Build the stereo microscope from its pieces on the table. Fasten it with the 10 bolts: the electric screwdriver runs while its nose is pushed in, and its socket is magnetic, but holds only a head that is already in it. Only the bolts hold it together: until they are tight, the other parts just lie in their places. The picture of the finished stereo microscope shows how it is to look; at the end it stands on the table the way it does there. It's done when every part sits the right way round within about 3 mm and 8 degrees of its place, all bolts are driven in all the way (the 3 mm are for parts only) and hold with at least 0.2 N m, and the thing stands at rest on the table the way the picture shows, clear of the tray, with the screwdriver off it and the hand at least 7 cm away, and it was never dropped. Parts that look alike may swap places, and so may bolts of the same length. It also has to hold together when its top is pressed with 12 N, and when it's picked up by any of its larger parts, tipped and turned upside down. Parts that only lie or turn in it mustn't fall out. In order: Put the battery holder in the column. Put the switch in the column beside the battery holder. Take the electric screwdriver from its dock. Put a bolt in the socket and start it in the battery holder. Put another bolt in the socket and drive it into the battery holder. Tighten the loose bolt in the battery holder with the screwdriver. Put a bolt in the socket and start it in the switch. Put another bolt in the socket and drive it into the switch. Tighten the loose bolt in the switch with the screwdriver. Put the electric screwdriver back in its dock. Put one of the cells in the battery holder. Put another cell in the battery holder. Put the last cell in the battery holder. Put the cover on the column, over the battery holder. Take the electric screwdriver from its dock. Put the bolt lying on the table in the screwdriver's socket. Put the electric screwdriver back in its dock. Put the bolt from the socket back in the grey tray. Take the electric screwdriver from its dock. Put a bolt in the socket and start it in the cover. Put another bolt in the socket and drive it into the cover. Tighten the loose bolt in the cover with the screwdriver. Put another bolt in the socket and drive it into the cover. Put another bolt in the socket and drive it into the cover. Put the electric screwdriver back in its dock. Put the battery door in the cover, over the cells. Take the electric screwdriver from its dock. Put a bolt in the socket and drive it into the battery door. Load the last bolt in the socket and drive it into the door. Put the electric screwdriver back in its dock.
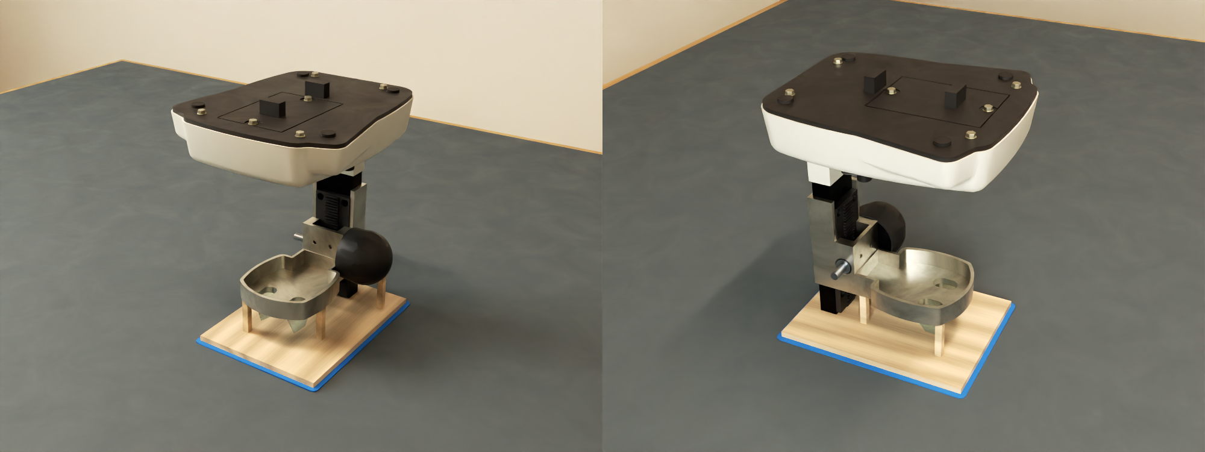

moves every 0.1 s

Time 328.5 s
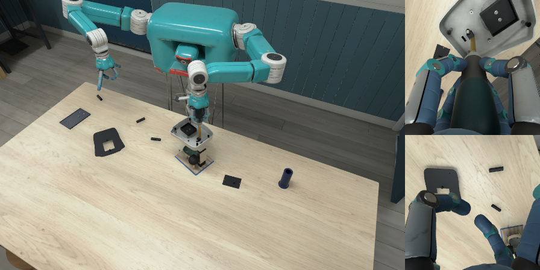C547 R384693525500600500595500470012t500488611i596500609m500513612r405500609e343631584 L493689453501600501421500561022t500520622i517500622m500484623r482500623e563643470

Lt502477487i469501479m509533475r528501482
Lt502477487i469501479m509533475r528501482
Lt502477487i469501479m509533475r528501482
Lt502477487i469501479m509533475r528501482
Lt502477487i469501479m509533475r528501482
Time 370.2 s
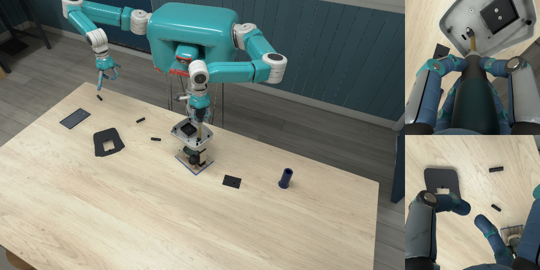C547 R384693525500600500595500470012t500488611i596500609m500513612r405500609e343631584 L494688453501600501421500561022t500520622i517500623m500484623r482500623e564643470

Lt502477487i469502479m508532476r528503482
Lt502477487i469502479m508532476r528503482
Lt502477487i469502479m508532476r528503482
Lt502477487i469502479m508532476r528503482
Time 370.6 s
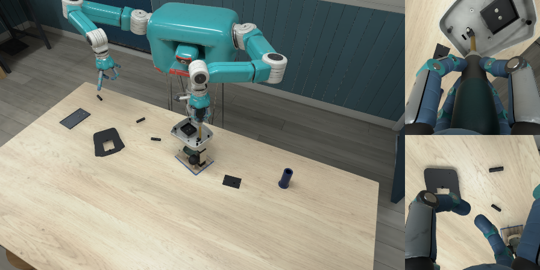C547 R384693525500600500595500470012t500488611i596500609m500513612r405500609e343631584 L494688453501600501421500561022t500520622i517500623m500484623r482500623e564643470

Lt502477487i469502479m508532476r528503482
L500499502t502477487i469502479m508532476r528503482
L500500502t502477487i469502479m508532476r528503482
L501501502t502477486i469502479m508532476r528503482
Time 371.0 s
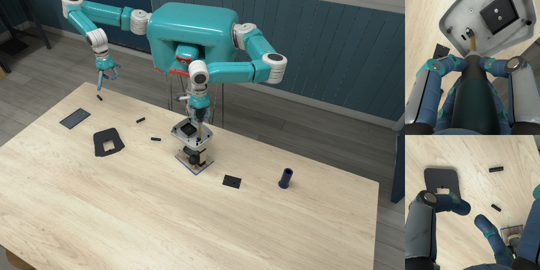C547 R384693525500600500595500470012t500488611i596500609m500513612r405500609e343631584 L494689453501600501421500561022t500520622i517500623m500484623r482500623e564644470

L500498501t502477487i469502479m508532476r528503482
Lt502477487i469502480m508532476r528503482
Lt502477487i469502479m508532476r528503482
L501498501t502477487i469502479m508532476r528503482
Lt502477487i469502479m508532476r528503482
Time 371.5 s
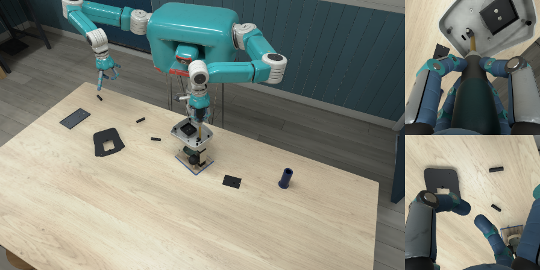C547 R384693525500600500595500470012t500488611i596500609m500513612r405500609e343631584 L494689453501600501421500561022t500520622i517500623m500484623r482500623e564644470

Lt502477487i469502479m508532476r528503482
Lt502477487i469502479m508532476r528503482
Lt502477487i469502479m508532476r528503482
Lt502477487i469502479m508532476r528503482
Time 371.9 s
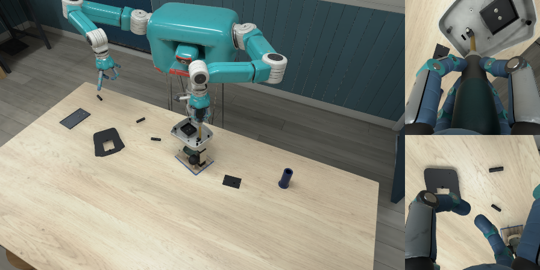C547 R384693525500600500595500470012t500488611i596500609m500513612r405500609e343631584 L494689453501600501421500561022t500520622i517500623m500484623r482500623e564644470

Lt502477486i469502479m508532476r528503482
L501496500t502477486i469502479m508532476r528503482
Lt502477487i469502479m508532476r528503482
L500495501t502477487i469502479m508532476r528503482
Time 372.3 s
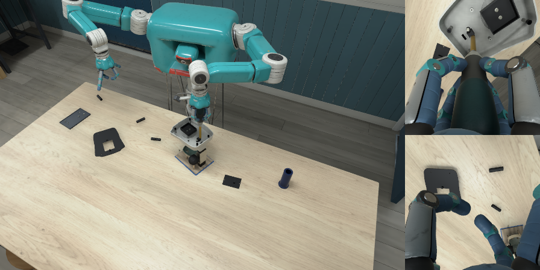C547 R384693525500600500595500470012t500488611i596500609m500513612r405500609e343631584 L494689453501600501421500561022t500520622i517500623m500484623r482500623e564643470

Lt502477487i469502479m508532476r528503482
Lt502477487i469502479m508532476r528503482
Lt502477486i469502479m508532476r528503482
Lt502477486i469502479m508532476r528503482
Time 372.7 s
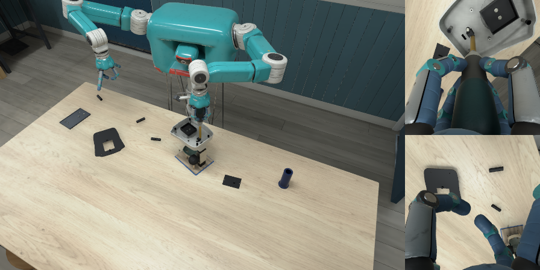C547 R384693525500600500595500470012t500488611i596500609m500513612r405500609e343631584 L494688453501600501421500561022t500520622i517500623m500484623r482500623e564643470

Lt502477486i469502479m508532476r528503482
Lt502477487i469502479m508532476r528503482
L500498501t502477487i469502479m508532476r528503482
L500499501t502477487i469502479m508532476r528503482
